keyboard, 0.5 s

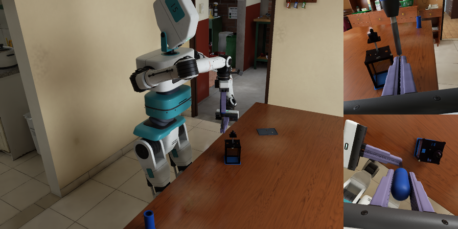R 237 681 1556, 0 100 1, -9 0 -100, 32. L 239 816 1568, -31 21 -93, -95 0 31, 2. Base. Camera 1700, -2 41 91, 100 5 0

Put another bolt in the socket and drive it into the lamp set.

R> x10 L> x2
